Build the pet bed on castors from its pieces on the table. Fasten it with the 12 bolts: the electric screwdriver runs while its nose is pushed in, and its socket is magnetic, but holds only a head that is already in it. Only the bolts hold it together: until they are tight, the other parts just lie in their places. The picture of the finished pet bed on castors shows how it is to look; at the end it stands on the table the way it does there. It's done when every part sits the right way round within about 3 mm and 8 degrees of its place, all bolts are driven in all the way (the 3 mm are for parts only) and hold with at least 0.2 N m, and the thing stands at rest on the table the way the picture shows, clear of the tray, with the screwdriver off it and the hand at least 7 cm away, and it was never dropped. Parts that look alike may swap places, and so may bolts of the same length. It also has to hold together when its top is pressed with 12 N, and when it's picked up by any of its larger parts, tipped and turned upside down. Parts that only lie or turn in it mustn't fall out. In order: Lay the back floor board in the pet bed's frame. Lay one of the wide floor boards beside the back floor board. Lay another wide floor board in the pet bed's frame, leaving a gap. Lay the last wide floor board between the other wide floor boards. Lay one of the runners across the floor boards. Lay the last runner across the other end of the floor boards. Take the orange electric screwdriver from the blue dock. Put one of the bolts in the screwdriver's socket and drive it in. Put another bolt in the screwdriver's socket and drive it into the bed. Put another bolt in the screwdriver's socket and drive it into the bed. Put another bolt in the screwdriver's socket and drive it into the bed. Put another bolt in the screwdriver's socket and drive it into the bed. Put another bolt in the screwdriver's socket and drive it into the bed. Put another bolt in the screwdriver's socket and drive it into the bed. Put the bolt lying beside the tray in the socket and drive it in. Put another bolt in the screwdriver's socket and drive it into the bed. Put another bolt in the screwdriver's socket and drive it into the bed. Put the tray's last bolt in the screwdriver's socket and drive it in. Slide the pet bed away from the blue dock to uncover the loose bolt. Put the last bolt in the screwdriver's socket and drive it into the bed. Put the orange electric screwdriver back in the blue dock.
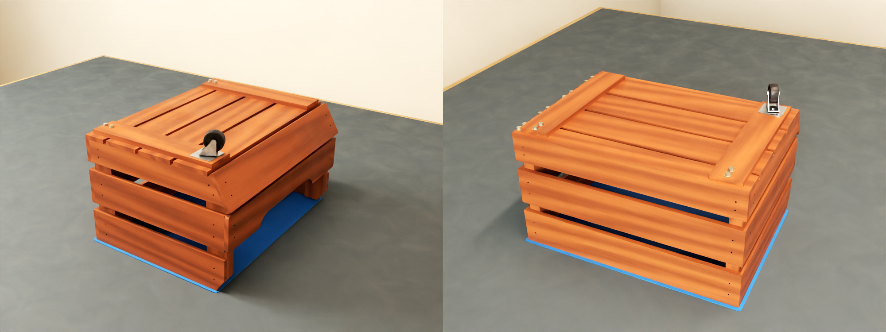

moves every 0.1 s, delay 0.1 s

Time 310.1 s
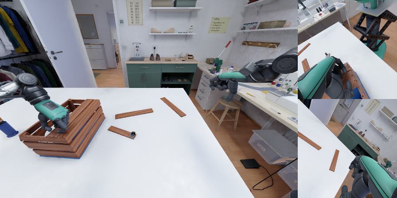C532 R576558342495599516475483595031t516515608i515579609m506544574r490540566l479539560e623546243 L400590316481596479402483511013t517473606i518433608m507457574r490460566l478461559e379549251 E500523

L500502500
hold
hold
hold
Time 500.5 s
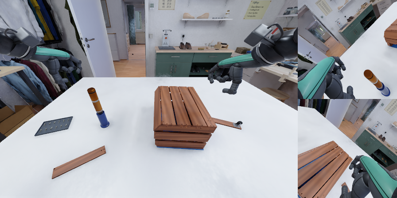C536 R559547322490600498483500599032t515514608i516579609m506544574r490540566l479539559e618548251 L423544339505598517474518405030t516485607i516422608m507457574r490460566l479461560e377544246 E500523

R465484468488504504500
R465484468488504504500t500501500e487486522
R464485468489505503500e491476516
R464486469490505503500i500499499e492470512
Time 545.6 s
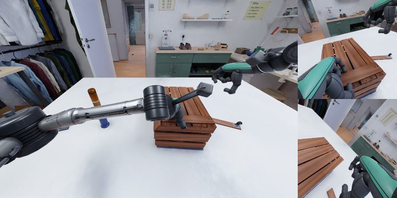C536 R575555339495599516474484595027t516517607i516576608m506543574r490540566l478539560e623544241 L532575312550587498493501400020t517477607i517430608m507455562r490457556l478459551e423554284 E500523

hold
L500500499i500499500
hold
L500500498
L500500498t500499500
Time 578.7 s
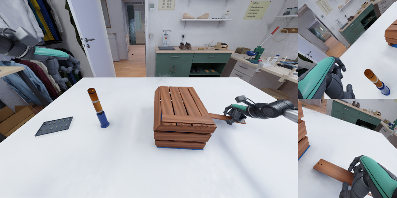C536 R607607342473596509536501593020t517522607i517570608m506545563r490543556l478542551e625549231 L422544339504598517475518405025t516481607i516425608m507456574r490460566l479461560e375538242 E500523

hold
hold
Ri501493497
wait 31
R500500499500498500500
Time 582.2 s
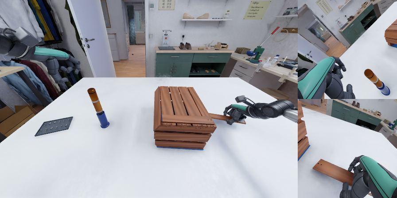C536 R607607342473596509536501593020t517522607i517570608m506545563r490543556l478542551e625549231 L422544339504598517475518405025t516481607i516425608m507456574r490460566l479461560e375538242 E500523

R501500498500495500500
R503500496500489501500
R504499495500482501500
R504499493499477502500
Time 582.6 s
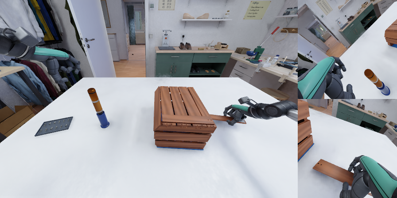C536 R608607340472596504521502598020t517522607i517570608m506545563r490543556l478542551e626548231 L422544339504598517475518405025t516481607i516425608m507456574r490460566l479461560e375538242 E500523

R504499493499475502500
R505500491500474502500
R506499488500473502500
R507500486500473502500e497505509
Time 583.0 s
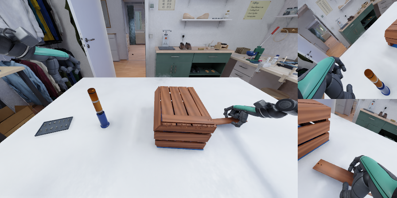C536 R609607336469595493484503599020t517522607i517570608m506545563r490543556l478542551e625551233 L422544339504598517475518405025t516481607i516425608m507456574r490460566l479461560e375538242 E500523

R508499485500473502500 Le499496499
R509499483499473502500
R510500479499473502500
R513499475499474502500
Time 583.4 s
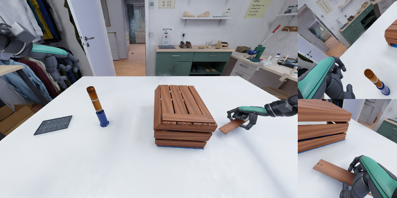C537 R613605328472594481448501585020t517522607i517570608m506545563r490543556l478542551e623552237 L423542338504598517475518405025t516481607i516425608m507456574r490460566l479461560e375536241 E500523

R516501469499474501500
R517502467499474501500
R516503467499475501500i501494498e496499508
R513506473498479501500 Le500500500
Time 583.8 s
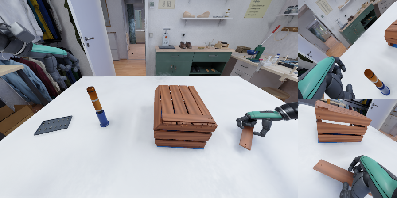C536 R620607315478593472421500561020t517522607i517570608m506545563r490543556l478542551e622554240 L422543339504598517475517405025t516481607i516425608m507456574r490460566l479461560e375536241 E500523

R509511481499485501500e496502507
R504518489498492500500
R502514497
R500515498
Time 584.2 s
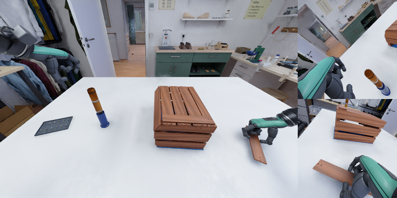C536 R622613310481593468413500549020t517523607i517570608m506545563r490543556l478542551e620556242 L423544339504598517475518405025t516481607i516425608m507456574r490460566l479461560e375536241 E500523

R500510500
R500506500
R500503500
R500501500
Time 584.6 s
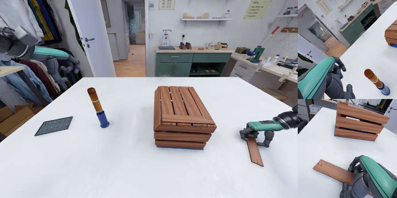C536 R622616310482593467413500549020t517523607i517570608m506545563r490543556l478542551e620557243 L422544339504598517475518405025t516481607i516425608m507456574r490460566l479461560e375536241 E500523

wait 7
Rt500503499i501495498
Rt500501500i500498500
Rt500499500i500501500
Rt500498500
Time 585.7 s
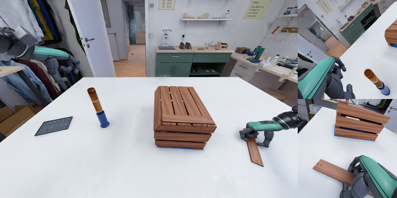C536 R622616310482593467413500549020t517522607i517570608m506545563r490543556l478542551e620557243 L422543339504598517475518405025t516481607i516425608m507456574r490460566l479461560e375536241 E500523

Rt500497500i500503500
Rt500497500i500503500
Rt499496500i499505500m500500501
Rt499498500m500499505r500499502l500499501
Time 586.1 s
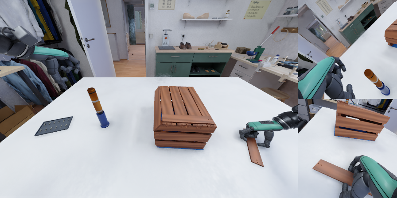C536 R622616310482593467413500549025t516519607i517574608m506545563r490543556l478542551e620557243 L422543339504598517475518405025t516481607i516425608m507456574r490460566l479461560e375536241 E500523

Rt500499500m500500506r500498506l501498505
Rm500500506r500498504l501497505
Rm500500506r500498507l501498506
Rm500499505l500500503
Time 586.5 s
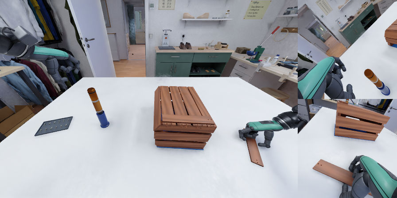C536 R622616310482593467413500549027t516518607i516576608m506544571r490541561l479539556e620557243 L422543339504598517475518405025t516481607i516425608m507456574r490460566l479461560e375536241 E500523

Rr500499505l500500503
Rr500500502
hold
R500497500l500500501
R500492500
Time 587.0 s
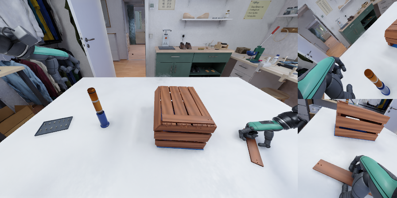C536 R622616310482593467413500549027t516518607i516576608m506543574r490540566l479539559e620557243 L422543339504598517475518405025t516481607i516425608m507456574r490460566l479461560e375536241 E500523

R500485500
R500481499
R500478499
R500478499
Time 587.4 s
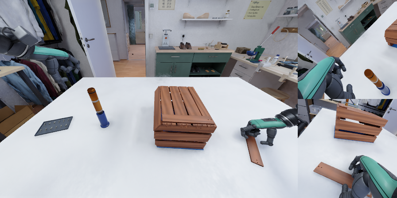C536 R622610310482593467413500549027t516518607i516576608m506543574r490540566l479539559e621555241 L422543339504598517475518405025t516481607i516425608m507456574r490460566l479461560e375536241 E500523

R500483500
R500489500
hold
R500498500
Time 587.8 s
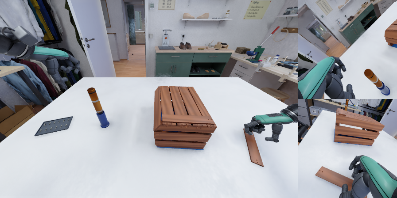C536 R623604310482593468413500549027t516518607i516576608m506543574r490540566l479539559e622553241 L422544339504598517475518405025t516481607i516425608m507456574r490460566l479461560e375536241 E500523

hold
hold
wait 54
R500496500 L500496499e501503502
R500488500501500500500e496497500 L501488498
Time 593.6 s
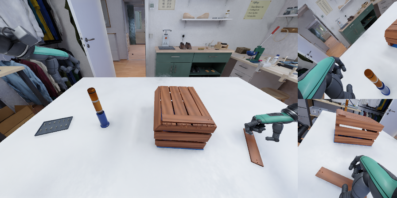C536 R622603310482593467413500549027t516518607i516576608m506543574r490540566l479539559e622553241 L423543339504598517475518405025t516481607i516425608m507456574r490460566l479461560e375537242 E500523

R500478500e493493501 L500479498501500500500
R500473499501500500500e490486503 L500471498e506487503
R500471498e488481506 L500471498e508489506
R500470500e486477507 L500471500e509484504
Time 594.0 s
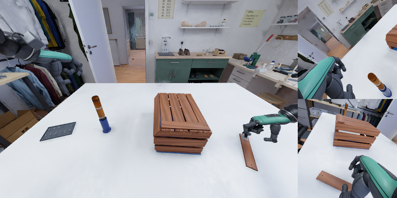C533 R623604316482593469413499549027t516518607i516576608m506543574r490540566l479539559e619560247 L423544344505598518475519405025t516481607i516425608m507456574r490460566l479461560e377543249 E500523

R499472501e485475508 L500471501e509479502
R499475500e484475509 L500476501e509483503
R500481499e483480509 L500483501499500500500e510489503
R500490499499500499500e484487509 L500491501
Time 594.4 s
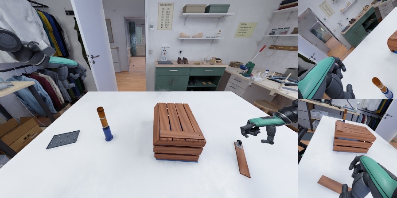C530 R623606321481593469413499549027t516518607i516576608m506543574r490540566l479539559e614564256 L423546350505598518475518405025t516481607i516425608m507456574r490460566l479461560e380548256 E500523

R499498499 L500498502e508503503
Re495500503 L500501501
hold
hold
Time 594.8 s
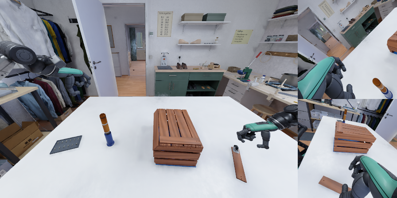C529 R622611323482593467413500549027t516518607i516576608m506543574r490540566l479539559e611567259 L423551352505598517475518405025t516481607i516425608m507456574r490460566l479461560e382554258 E500523

hold
hold
hold
hold
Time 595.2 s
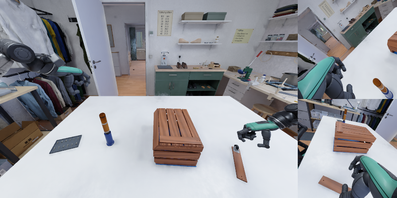C529 R623610323482593468413500549027t516518607i516576608m506543574r490540566l479539559e611567259 L423550352505598517475518405025t516481607i516425608m507456574r490460566l479461560e382554258 E500523

hold
hold
hold
R496501502499501499500
R491505506497504496500
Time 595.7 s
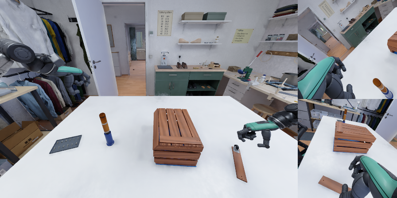C529 R622610323483593467413501549027t516518607i516576608m506543574r490540566l479539559e611567259 L423550352505598517475518405025t516481607i516425608m507456574r490460566l479461560e382554258 E500523

R482511512493508491500
R473517518490512486500
R468519521490515484500
R469517521491518483500
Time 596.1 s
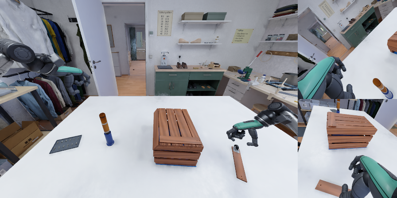C529 R613617330493590457424523561027t516518607i516576608m506543574r490540566l479539559e609572260 L423550352505598517475518405025t516481607i516425608m507456574r490460566l479461560e382554258 E500523

R472514521494521484500
R475511520497523485500
R478509518499524487500
R481507516501525488500
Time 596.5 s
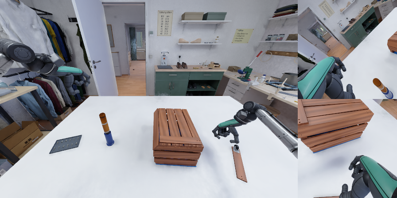C529 R602622338498588452453541578027t516518607i516576608m506543574r490540566l479539559e606575260 L423550352505598517475518405025t516481607i516425608m507456574r490460566l479461560e382554258 E500523

R485504515503526489500
R489502513504526491500
R492501511504526492500
R495501508505527493500
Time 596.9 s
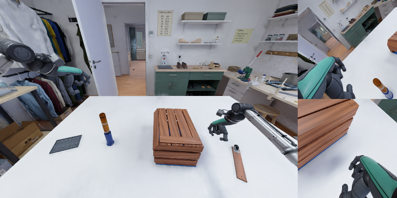C529 R597623344494590458492542590027t516518607i516576608m506543574r490540566l479539559e606578259 L423550352505598517475518405025t516481607i516425608m507456574r490460566l479461560e382554258 E500523

R498499505506527494500
R502498503506527495500
R504497502506527496500
R505497501507527496500
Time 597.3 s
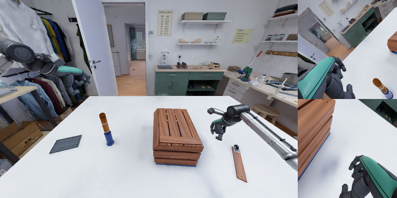C529 R597623346486594469531533589027t516518607i516576608m506543574r490540566l479539559e607580255 L423550352505598517475518405025t516481607i516425608m507456574r490460566l479461560e382554258 E500523

R506498497507527496500
R509498494506527496500e507501488
R512497491506527497500
R514497488507527497500
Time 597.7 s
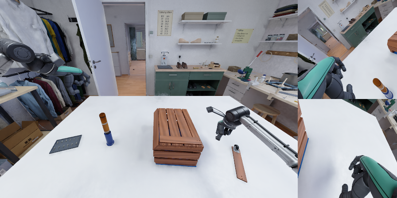C530 R600622344483597485564523573027t516518607i516576608m506543574r490540566l479539559e609581250 L423550352505598517475518405025t516481607i516425608m507456574r490460566l479461560e382554258 E500523

R515498485507528497500
R516499484507528497500
R516499481506527497500
R517498477506527496500
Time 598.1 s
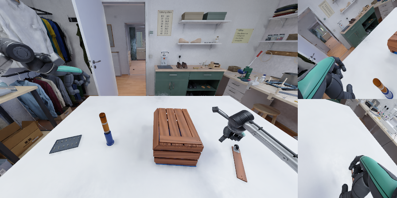C530 R607622338484599502589513544027t516518607i516576608m506543574r490540566l479539559e612582243 L423550352505598517475518405025t516481607i516425608m507456574r490460566l479461560e382554258 E500523

R518498473506527495500
R519499470505527495500
R519499469505527495500
R519499469505526496500
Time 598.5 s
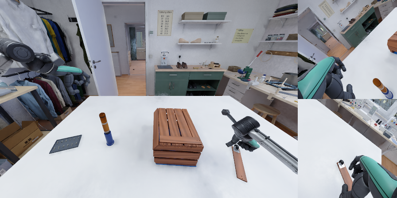C530 R615621327495599515600504507027t516518607i516576608m506543574r490540566l479539559e614583235 L423550352505598517475518405025t516481607i516425608m507456574r490460566l479461560e382554258 E500523

R515500474504521496500e503499487
R511500482502515497500
R506500490501509498500
hold
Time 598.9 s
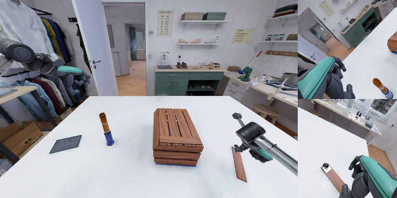C529 R620621319503598520599500484027t516518607i516576608m506543574r490540566l479539559e614583231 L423550352505598517475518405025t516481607i516425608m507456574r490460566l479461560e382554258 E500523

hold
R500500500
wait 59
R500500500500501500500
R500501500502503500500
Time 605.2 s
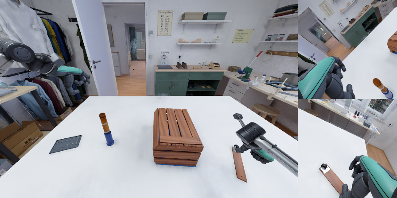C529 R620621319504598520599500483027t516518607i516576608m506543574r490540566l479539559e614583231 L423550352505598517475518405025t516481607i516425608m507456574r490460566l479461560e382554258 E500523

R499503500504507499500
R499512499507512498500
R499522499510517497500
R499534499510517496500
